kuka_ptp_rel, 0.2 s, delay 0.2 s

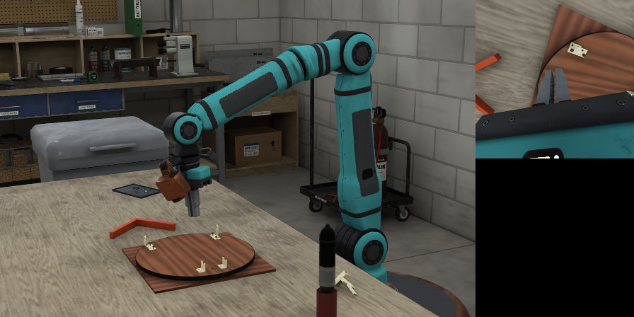R joints -3 0 112 5 72 -30, 611 49 83, -8 8 -99, -52 85 11, 5. Camera 1220 1724 644, -39 -89 -23, -91 41 -2

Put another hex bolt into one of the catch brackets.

PTP_REL {A1 1.77, A2 0.00, A3 0.02, A4 -2.47, A5 0.57, A6 6.35}
GRIP(7.4)
